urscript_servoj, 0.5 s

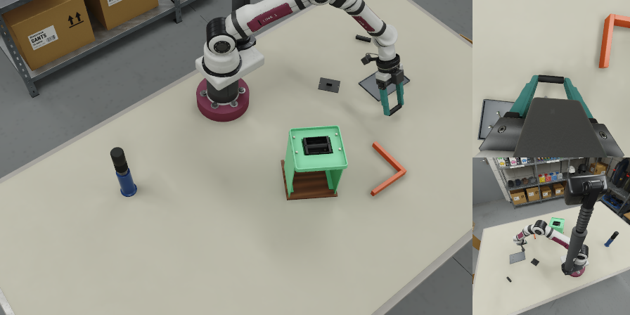R joints -56 53 84 -50 40 76, 370 394 805, 44 1 -90, 3 -100 0, 54. Camera 899 -643 2135, -43 33 -84, 61 79 0
servoj([-0.9761, 0.9248, 1.4608, -0.8692, 0.6906, 1.3252])
rq_move(83)

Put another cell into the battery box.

servoj([-0.8776, 0.6622, 1.6331, -0.8342, 0.9120, 1.1903])
rq_move(115)
